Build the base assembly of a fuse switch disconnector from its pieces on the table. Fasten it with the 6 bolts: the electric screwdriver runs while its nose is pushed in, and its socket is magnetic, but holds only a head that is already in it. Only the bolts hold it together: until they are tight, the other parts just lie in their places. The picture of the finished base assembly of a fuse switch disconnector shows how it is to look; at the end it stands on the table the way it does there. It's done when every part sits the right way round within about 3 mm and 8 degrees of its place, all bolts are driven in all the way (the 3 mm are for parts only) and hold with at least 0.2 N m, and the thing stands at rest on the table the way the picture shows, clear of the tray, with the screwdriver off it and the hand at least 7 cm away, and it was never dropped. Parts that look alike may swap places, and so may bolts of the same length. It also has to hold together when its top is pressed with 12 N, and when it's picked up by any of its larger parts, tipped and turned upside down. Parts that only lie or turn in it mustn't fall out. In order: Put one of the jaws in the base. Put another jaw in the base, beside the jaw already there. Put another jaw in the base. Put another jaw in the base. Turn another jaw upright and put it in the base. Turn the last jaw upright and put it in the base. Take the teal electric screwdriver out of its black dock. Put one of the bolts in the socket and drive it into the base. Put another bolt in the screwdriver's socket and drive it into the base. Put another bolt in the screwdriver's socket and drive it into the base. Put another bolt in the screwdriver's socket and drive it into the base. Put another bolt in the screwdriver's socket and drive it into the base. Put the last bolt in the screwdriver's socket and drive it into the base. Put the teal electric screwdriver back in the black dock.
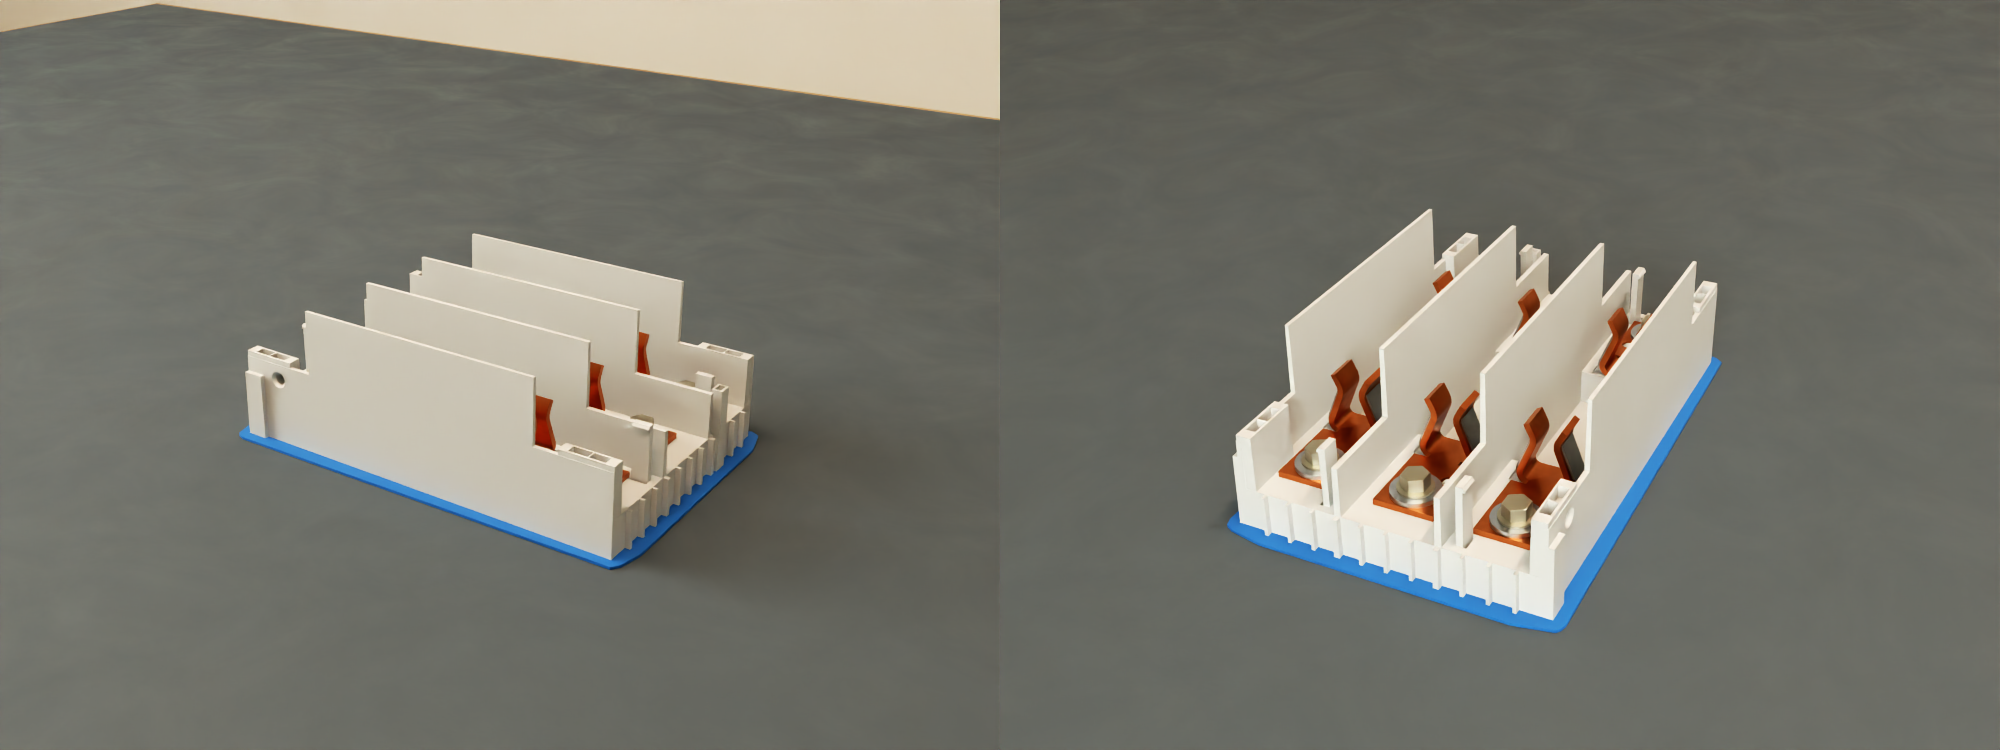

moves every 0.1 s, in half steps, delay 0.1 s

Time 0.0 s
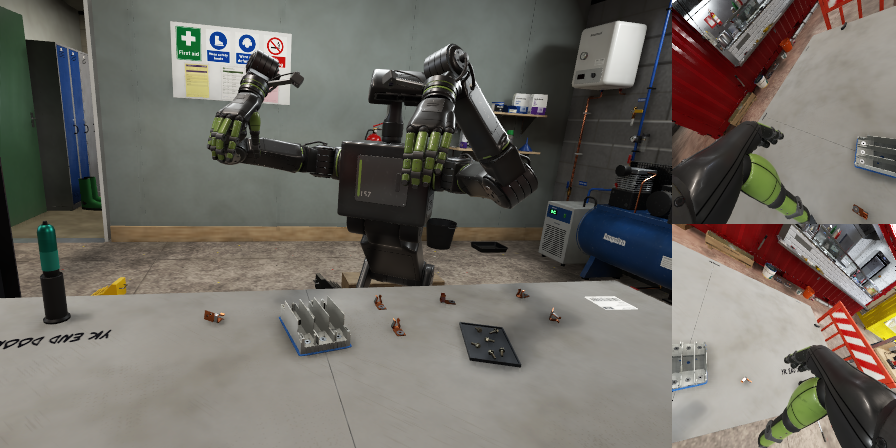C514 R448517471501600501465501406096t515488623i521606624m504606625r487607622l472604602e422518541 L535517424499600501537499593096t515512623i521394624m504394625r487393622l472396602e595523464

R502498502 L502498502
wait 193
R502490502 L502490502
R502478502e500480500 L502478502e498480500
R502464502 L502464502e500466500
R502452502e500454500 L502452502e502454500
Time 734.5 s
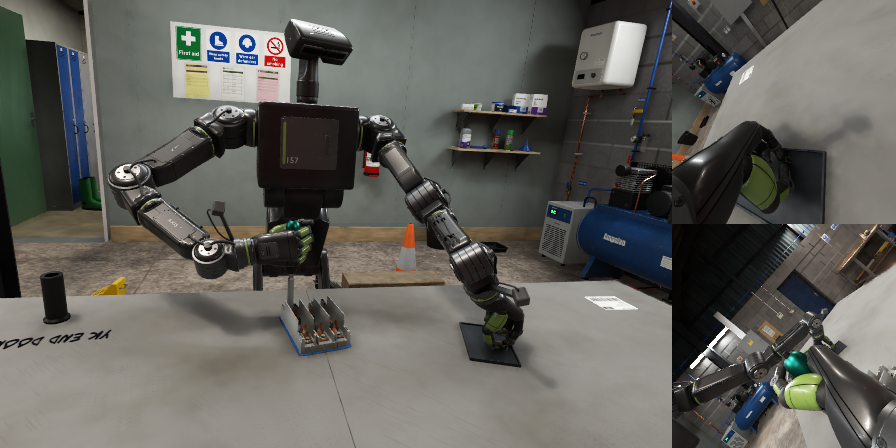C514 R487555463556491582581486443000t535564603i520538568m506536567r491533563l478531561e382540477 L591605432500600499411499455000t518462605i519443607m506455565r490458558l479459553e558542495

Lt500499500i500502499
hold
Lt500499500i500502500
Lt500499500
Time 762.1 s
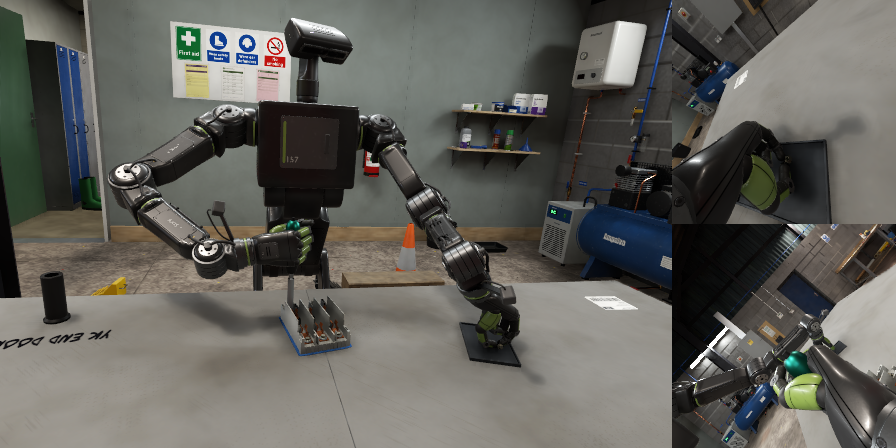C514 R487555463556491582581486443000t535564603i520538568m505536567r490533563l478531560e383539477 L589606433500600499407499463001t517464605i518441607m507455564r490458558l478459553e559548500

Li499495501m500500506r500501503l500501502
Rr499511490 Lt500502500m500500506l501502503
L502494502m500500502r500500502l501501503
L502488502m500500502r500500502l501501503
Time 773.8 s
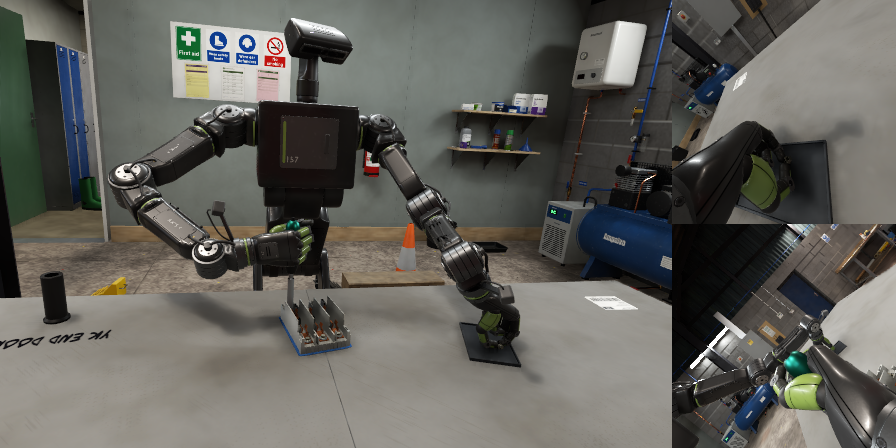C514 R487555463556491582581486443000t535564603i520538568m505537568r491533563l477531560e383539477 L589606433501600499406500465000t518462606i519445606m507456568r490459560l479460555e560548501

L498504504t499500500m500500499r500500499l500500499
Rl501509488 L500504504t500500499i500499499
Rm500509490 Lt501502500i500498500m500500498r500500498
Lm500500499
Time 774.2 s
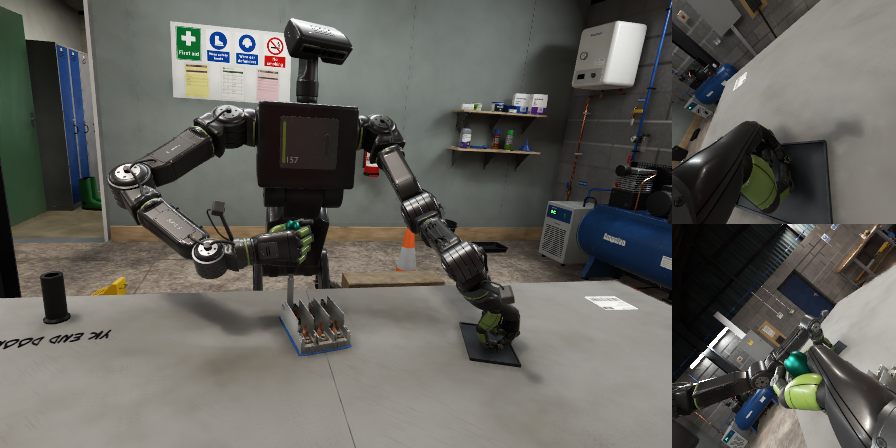C514 R487555463556491582581486443000t535564603i520538568m505537568r491533563l478531560e383539477 L589606433501600499406500465000t518462605i519444606m507456568r490459560l478460555e556551501

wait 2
Lt499500501i499499502m499500507r500501506l501501505
Rm500508489 Lt500498500i500501501m499500505r500501505l501501504
Lt500495499i500503500m500500501r500500501l501500500
Lt500495498i500504499m500500497r500500497
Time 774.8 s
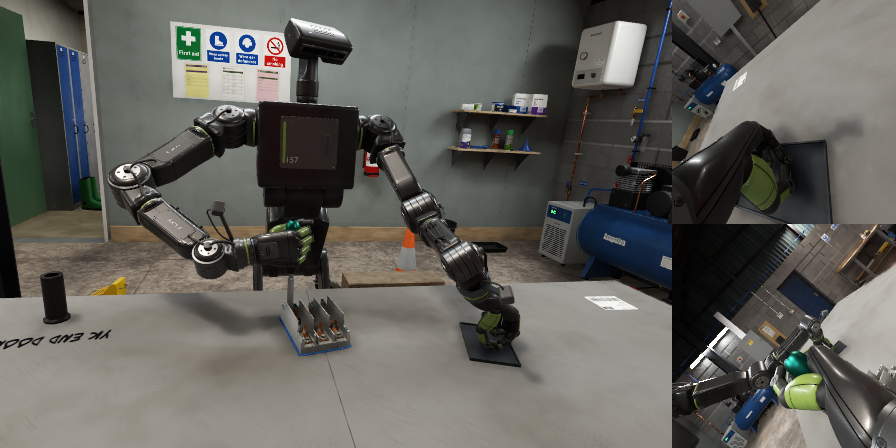C514 R487555463556491582581486443000t535564603i520538568m505537568r491533563l478531560e383539477 L589606433501600499406500465000t518462605i519444606m506457572r490460564l479461558e556551501

Lm500500497
Rr498511491 Lt500496498m500500497r500500497l500500498
Lm500500497l500500498
Lm500500497r500499497l500500498
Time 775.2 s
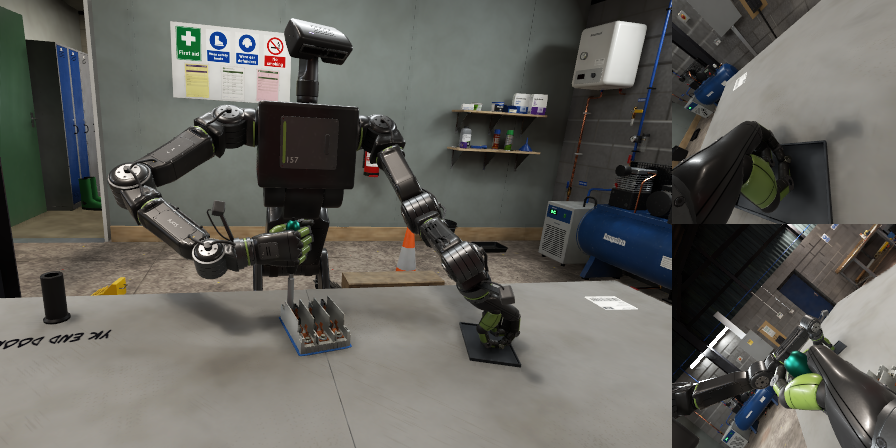C514 R487555463556491582581486443000t535564603i520538568m505536567r491533563l478531561e383539477 L589606434501600499406500465000t518460605i519445606m506456569r490460561l479460555e556551501

Lt500496499i501504499m500500497r500499497l500499498
Lm500500497l500499498
Lr500499498
Rm500509491r499511490 Lm500499498l500499499
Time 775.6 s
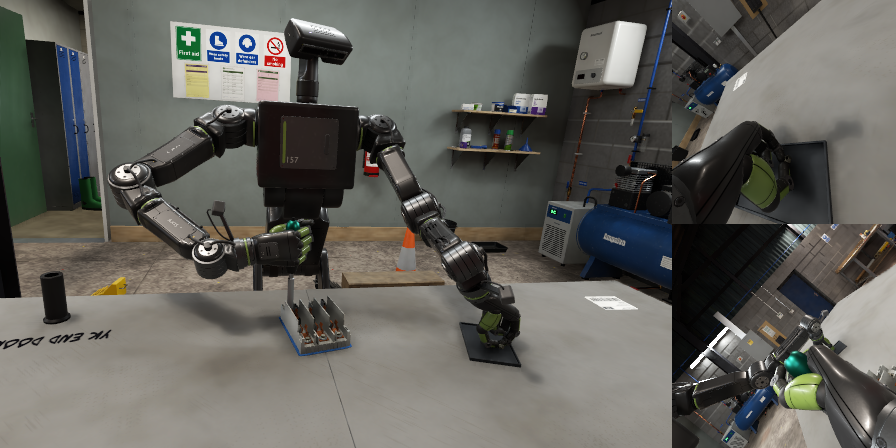C514 R487555463556491582581486443000t535564603i520538568m505536567r490533563l478531561e383539477 L589606434501600499406500465000t518460605i519445606m506456565r490459558l479460552e556551501

Li500505498r500499499l500499499
Lm500499499
Lr499499499
hold
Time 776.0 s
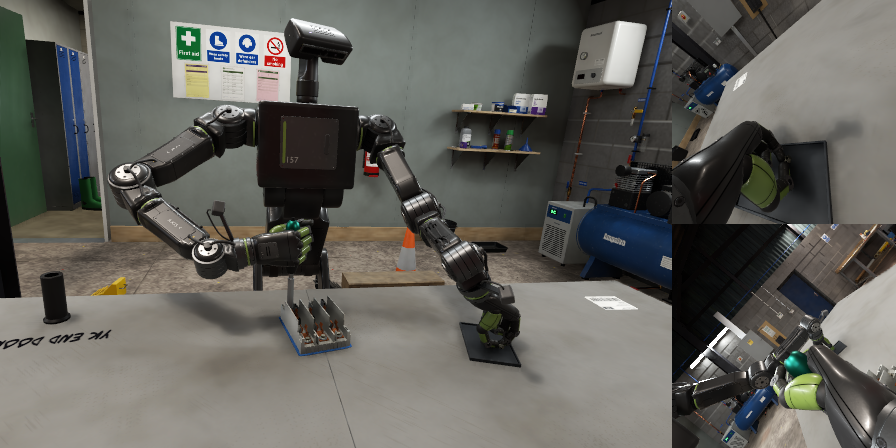C514 R487555463556491582581486443000t535564603i520538568m506536567r491533563l478531561e383539477 L589606433501600499406500465000t518460605i519445606m506455563r490458557l478458551e556551501

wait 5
Rl500508487
hold
hold
Rm500510491
hold
L500502504
L500498504
L500490504
L500480504t500495498
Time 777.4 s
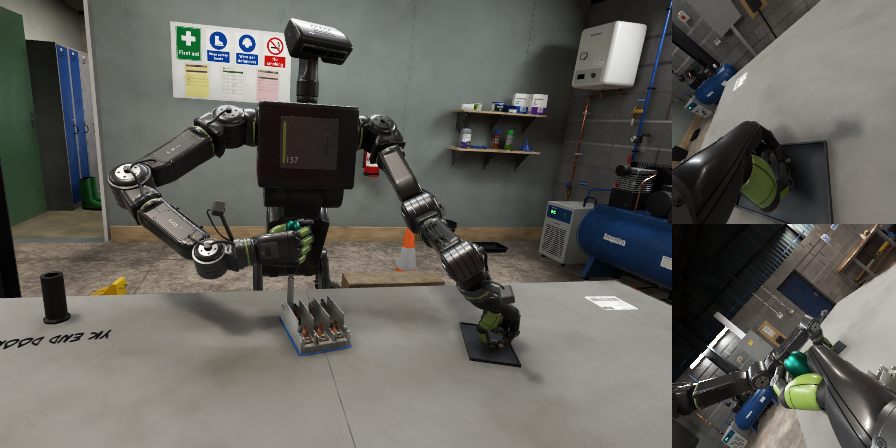C514 R487555463556491582581486443000t535564603i520538568m506537568r491533563l478531560e383539477 L589605434501600499406500465000t518460605i519445607m506455563r489457556l478458551e557551501

L502474502i501505497
L502476502
L500484502
Rr499511490 L500492502
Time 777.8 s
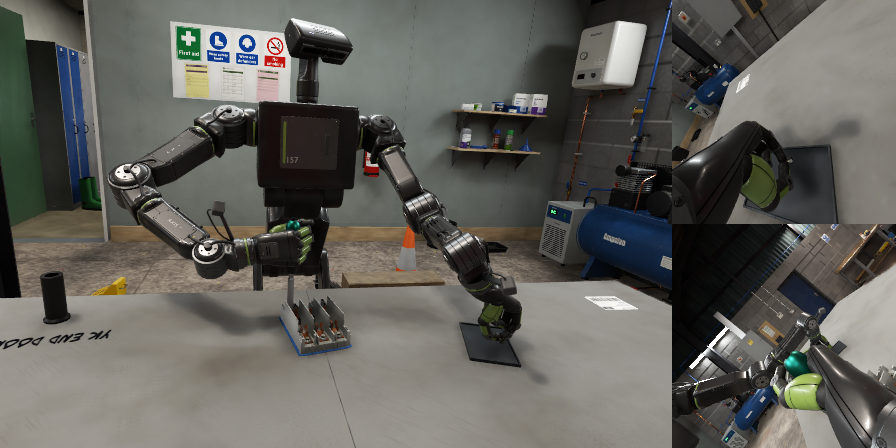C514 R487555463556491582581486443000t535564603i520538568m506537568r491533563l478531560e383539477 L589601434500600499406500465000t518460605i519445607m506455563r489457556l478458551e558551501

hold
Rm500509490
hold
Li501506497
hold
Rl501509487 Lt501493497i502508495
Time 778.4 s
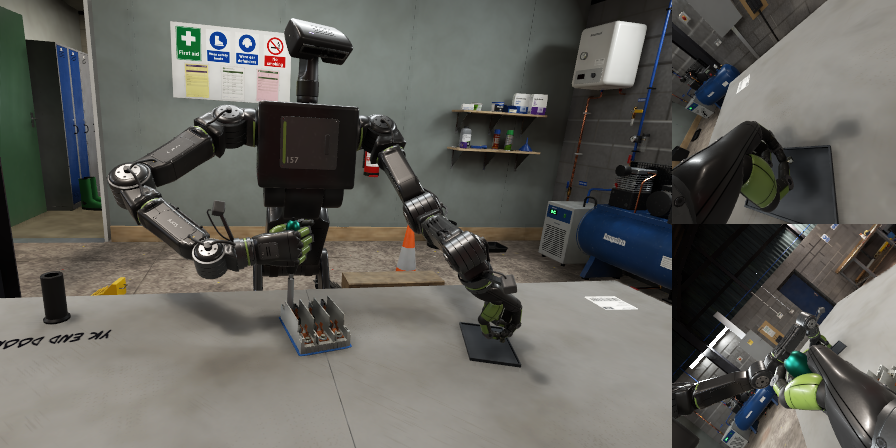C514 R487555463556491582581486443000t535564603i520538568m506537568r491533563l478531560e383539477 L589601434500600499406500465000t518460606i519446607m506455563r489457556l478458551e558551501

L500492502t502487492i503513491m500500501r500500501l500500501
L498484504500502502500t503483488i504517487
L495476506495506506500t502483489
L491472509491510509500t503482489i504518487r500499499l500500499
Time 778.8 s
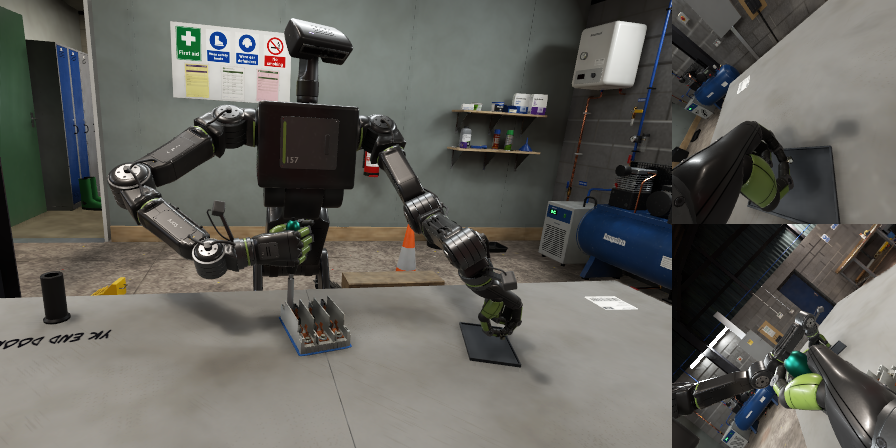C514 R487555463556491582581486443000t535564603i520538568m506537568r491533563l478531560e383539477 L589599434499600498406499466000t518459605i519446607m506455564r490458557l478458552e558551502

L485472513484518517500m500500499
L478476518480528522500
L474480522475534528500
R500494502 L472482524473536532500
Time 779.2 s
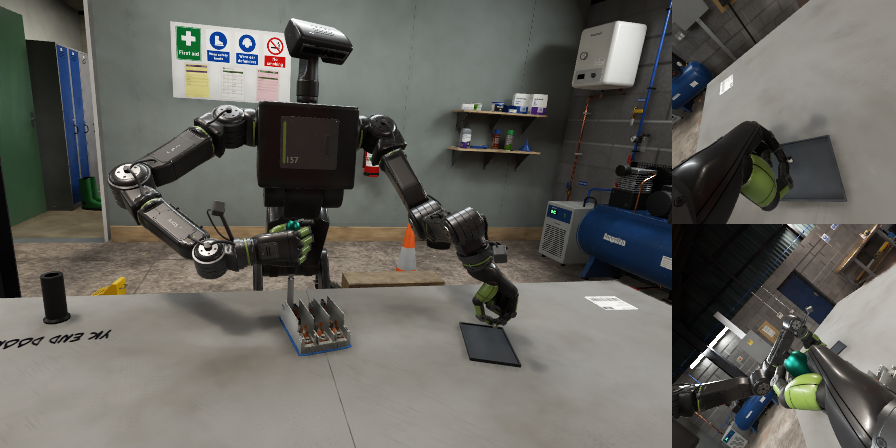C514 R487555463556491582581486443000t535564603i520538568m506537568r491533563l478531560e383539477 L584594436485598487403483483000t518459606i519446608m506455563r490457556l478458551e563557511

R500486502l500509487 L472484524471538531500
R500474502 L470486521471540531500i504518486e524528568
R502458500 L468486521471538533500
R508446501 L470486519471538533500
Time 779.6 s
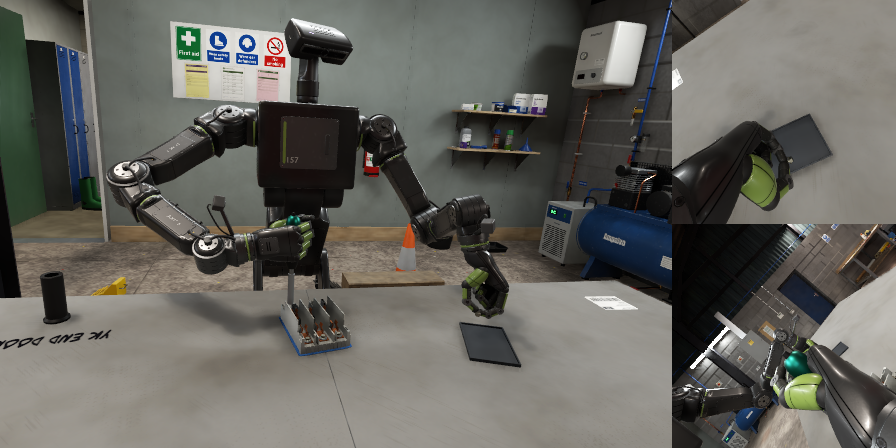C514 R487552463556491582581486443000t535564603i520538568m506537568r491533563l478531560e382538476 L577591440458587475410461517000t518459606i519446608m506455563r490457556l478458551e569565526

R524440504 L468488519469538533500
R543442510 L468488517469538533500
R567450514m499509489 L468488517471538533500
R585458516 L468488517471538533500
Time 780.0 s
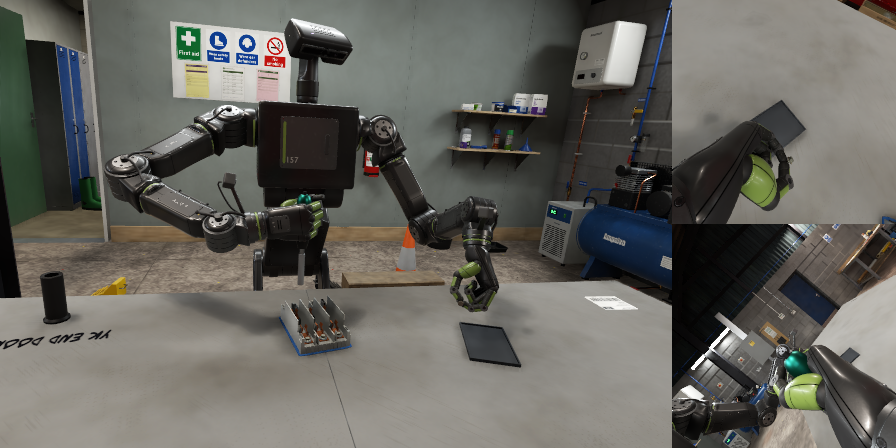C514 R494540464556491583581486444000t535564603i520538568m506537568r491533563l478531560e382534474 L569587443431567474431448551000t518459606i519446608m506455563r490457556l478458551e570570538

R593462517 L468490515471538531500
R595462517i501508489 L466490515471540531500
R593462515m500509490 L465488515471540533500
R591462514 L465488515471538533500
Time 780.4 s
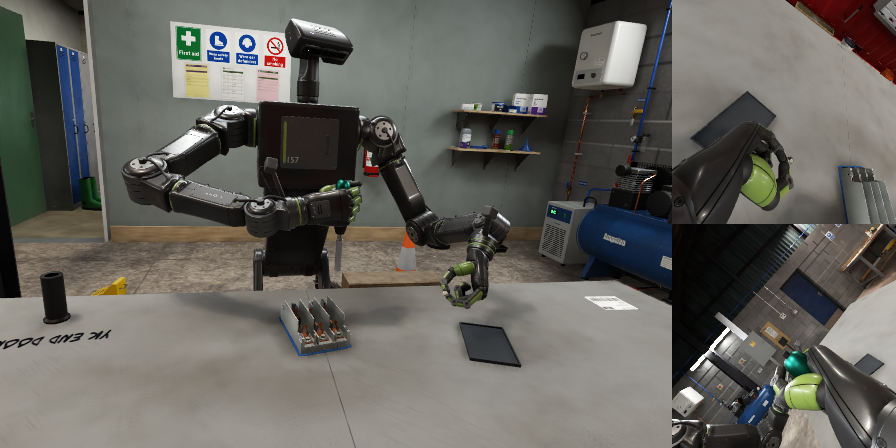C514 R517531467555491583582486444000t535564603i520538567m505536567r491533563l478531560e400534465 L560584447409540487467450580000t518459606i519446608m506455563r490457556l478458551e568572542

R591460516 L463488515471538533500
R587462516m500509491 L463488515469538531500
R581466515 L461488514469538531500
R569472512l499508488e566476486 L461488514471538531500
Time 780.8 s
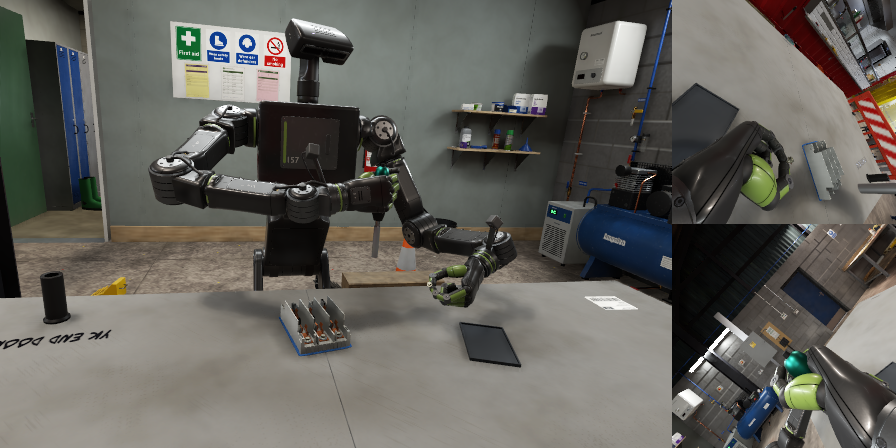C514 R534524470555491583582486444000t535564603i520538567m505536567r491533563l478531560e412532462 L553582450402519505498464593000t518459606i519446608m506455563r490457556l478458551e566573539

R549478509500502502500 L461486514471540531500
R530484505 L461484514471538531500
L458482516475534528500
R500494502l500509488 L458478516478528522500
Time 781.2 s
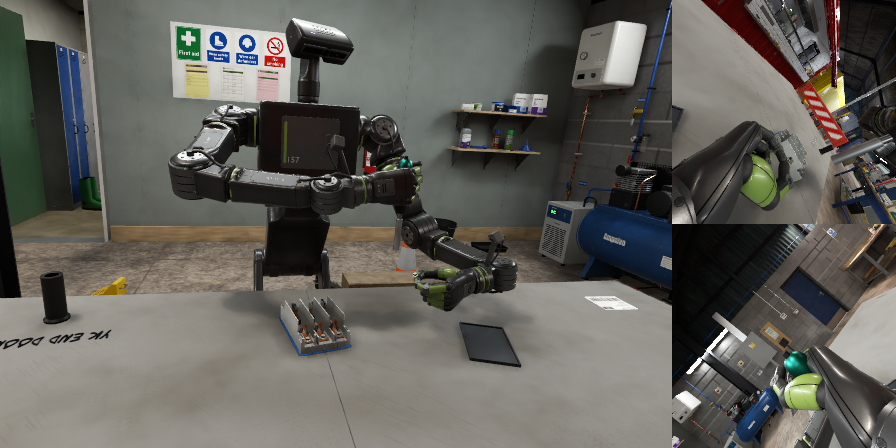C514 R544521472556491583581487444000t535564603i520538567m505536567r491533563l477531560e424528460 L543578454406498534534491594000t518459606i519446608m506455563r490457556l478458551e561570527

L462474517485520515500i504518485
R498496504m500510491 L466470515491514509500t502483489e496502500
Rl501509488 L475472514
L481476512
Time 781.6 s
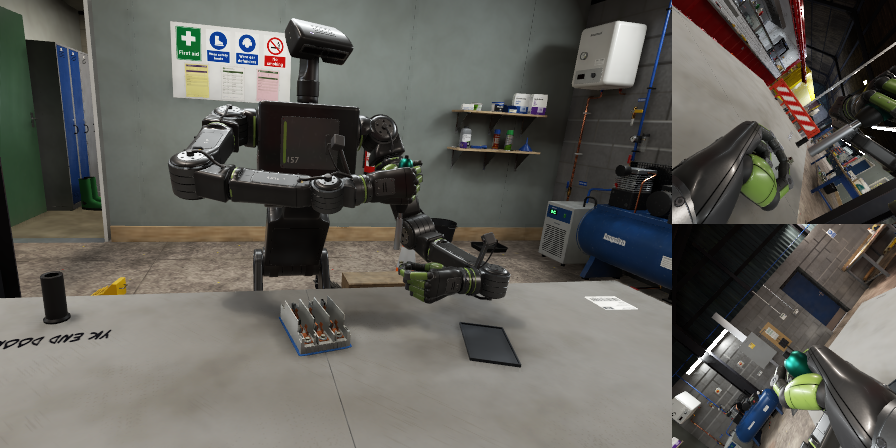C514 R544520472556491582581487443000t535564603i520538567m506536567r491533563l478531560e424528459 L537573457410494544544502590000t518459606i519446608m506455563r490457556l478458551e559570525

L485482507
L490488503
hold
hold
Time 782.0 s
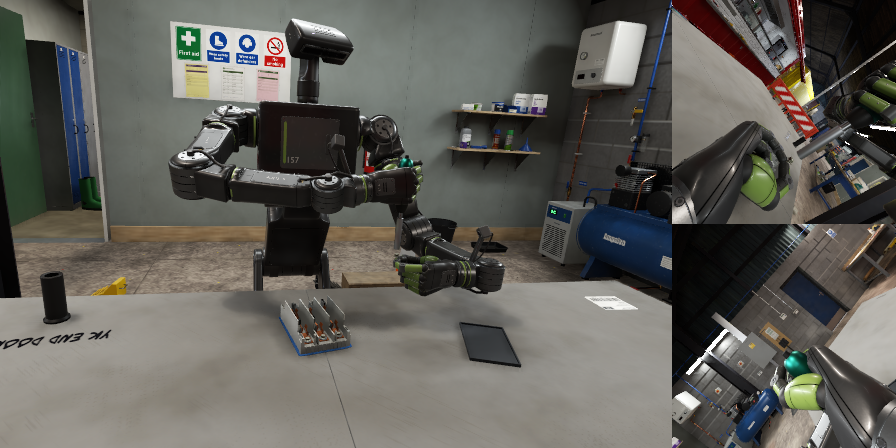C514 R544520472556491582581487443000t535564603i520538567m506536567r491533563l478531561e424528459 L535570458410494544544502590000t518459606i519446608m506455563r490457556l478458551e559572528

Rm499510492
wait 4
Rm500509490
Rl500508487
hold
Rm500508490
hold
Rm500508489r498511491
hold
hold
hold
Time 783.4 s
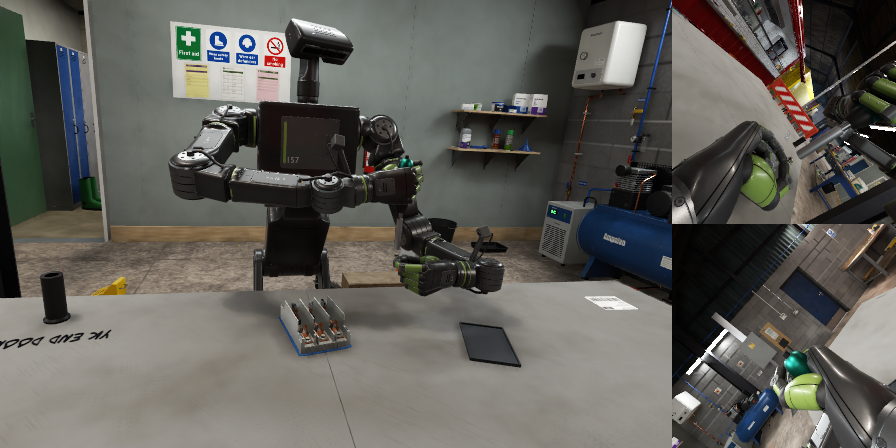C514 R544520472556491582581487443000t535564603i520538567m506536567r491533563l478531560e424528459 L535570458410494544544501590000t518459606i519446608m506455563r490457556l478458551e558572528

hold
hold
hold
Rr499511491
Rm501509491
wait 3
Lt502483490
Rm500509491
Rl500509488 Li504518484
Rm499510491 L496496502
Ri500508489 L496492504
L494488503
Rr499510490 L494486501
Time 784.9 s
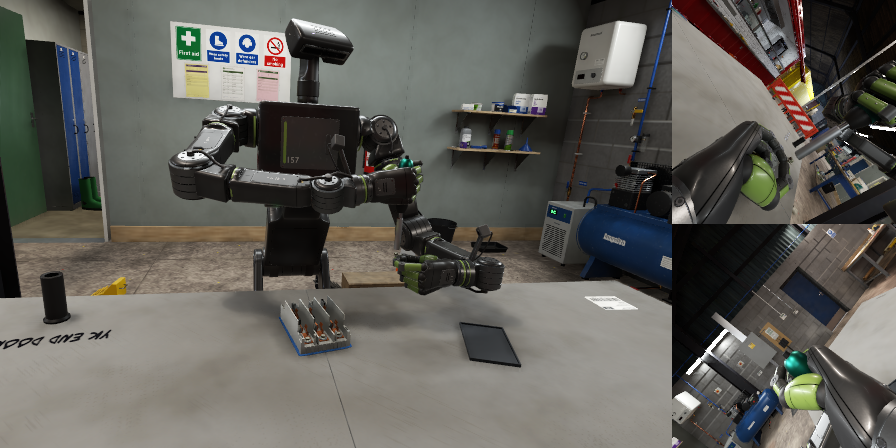C514 R544520472556491582581487443000t535564603i520538567m505537567r491533563l478531561e424528459 L534569458410494544544501590000t518459606i519446608m506455563r490457556l478458551e558572528

L496486502
L498486502
L498490500
hold
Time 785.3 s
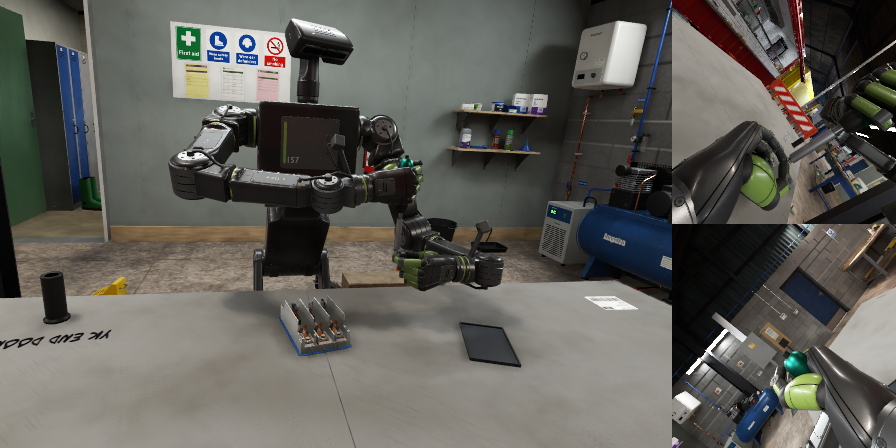C514 R544520472556491582581487443000t535564603i520538567m505537567r491533563l478531561e424528459 L534567458410494544544501590000t518459606i519446608m506455563r490457556l478458551e558572528

Ri501508489
Rm500510491 Lt503484490
hold
hold
hold
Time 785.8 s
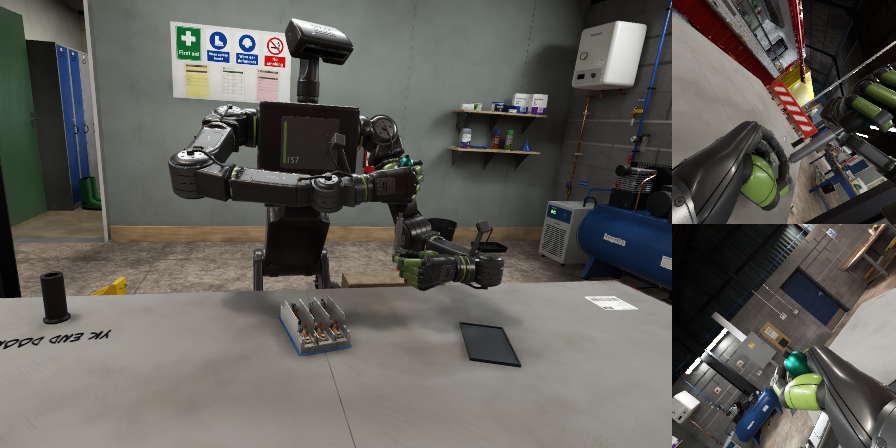C514 R544520472556492582581487443000t535564603i520538567m505537567r491533563l478531561e424528459 L534567458410494544544501590000t518459606i519446608m506455563r490457556l478458551e558572528

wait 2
Rl500509487 L500496502
L500496502498496500500
L500496502498484500500
L498496504500472500500
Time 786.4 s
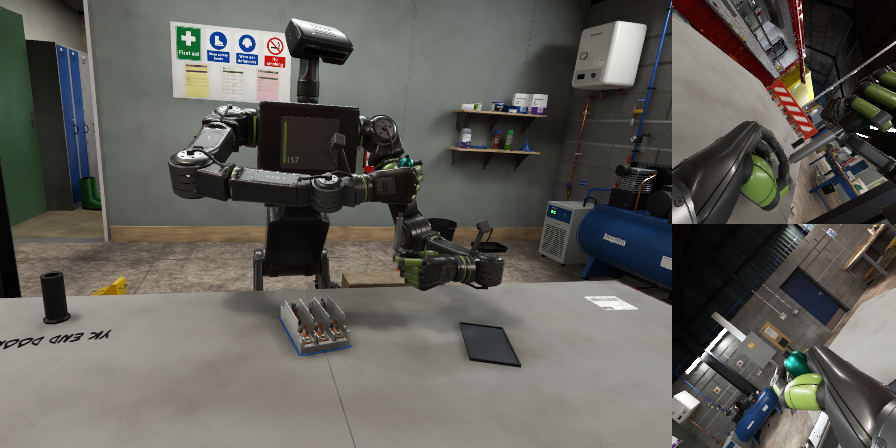C514 R544520472556492582581487443000t535564603i520538567m505537567r491533563l478531560e424528459 L534567458410494543543502590000t518459606i519446608m506455563r490457556l478458551e558572529

L497496506500466500500
L497496506500466500500
Rm500510492 L498496504500466500500
L498496504500466500500e483518557
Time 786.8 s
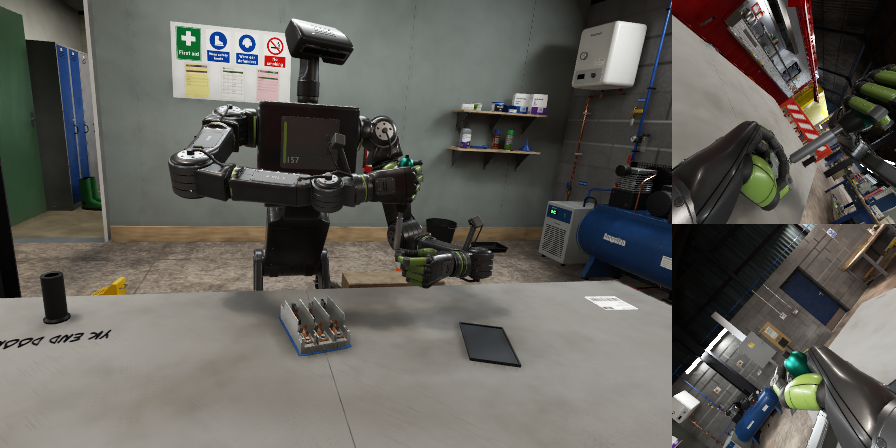C514 R544520472556492582581487443000t535564603i520538567m505537567r491533563l478531560e424528459 L534567458402494518518502598000t518459606i519446608m506455563r490457556l478458551e552579542

L498496504500466500500e492514564
L497496506500466500500e494510564
Rm500509490 L497496506500466500500e486508561
L498496504500466500500
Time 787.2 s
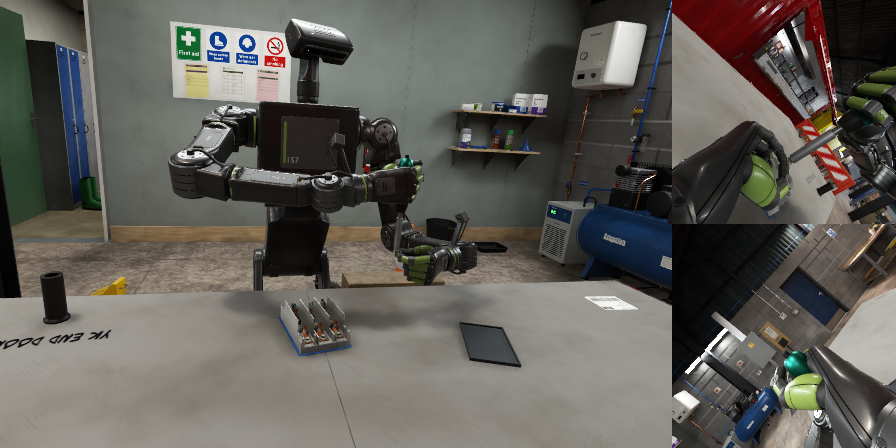C514 R544520472556492582581487443000t535564603i520538567m505537569r491533563l478531560e424528459 L534567457400494493493502600000t518459606i519446608m506455563r490457556l478458551e550581556

L496498504500466500500e475506552
Rm500508490l501509487 L496498504500466500500e485502557
Rr499511491 L496498504500466500500e489500555
L496496504500466500500e485498551
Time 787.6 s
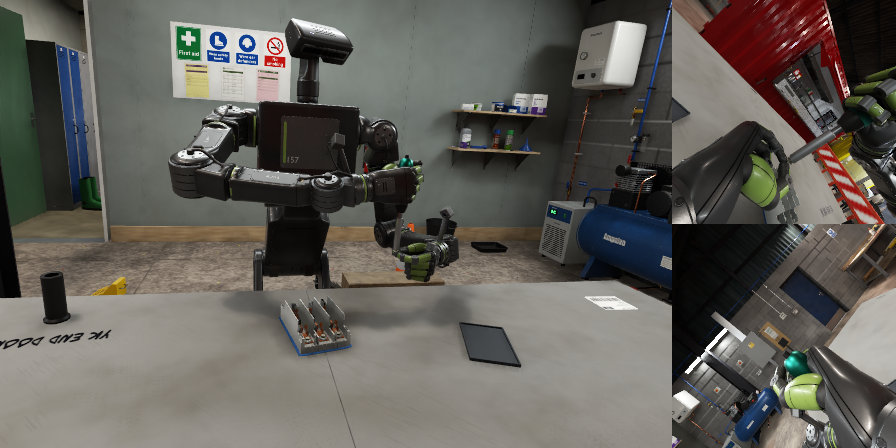C514 R544520472556492582581487443000t535564603i520538567m505537568r491533563l478531560e424528459 L535567457405494468468501595000t518459606i519446608m506455563r490457556l478458551e546582568

Rm500508490 L496498504500466500500e486496547
R498496502 L496500504500466500500t503484491e486494545
Rl500509487 L496500504500466500500e486494541
Rm500509490 L496498504498470502500e487494533
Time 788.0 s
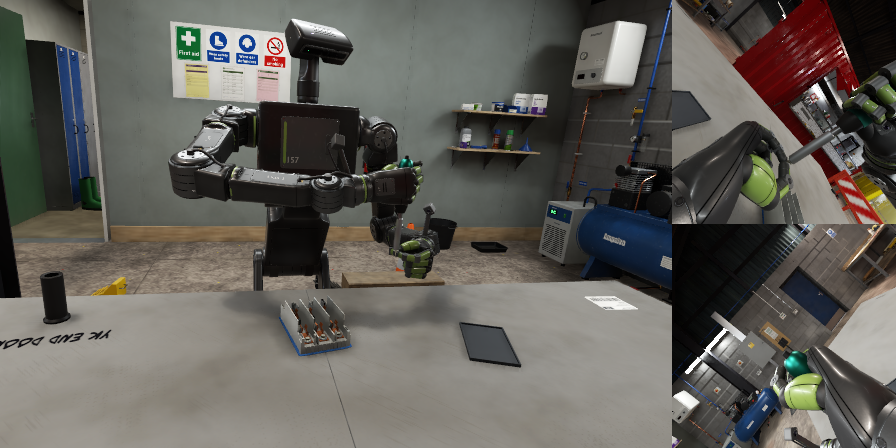C514 R544521472556492582581487443000t535564603i520538567m506537568r491533563l478531560e424528459 L535567457417494445445501583000t518459606i519446608m506455563r490457556l478458551e543581578

L496498504493484505500e492496517
L496498502491496509500e496500504
L496498498491500511500i505519483e486504495
L498496498491500511500e481504492
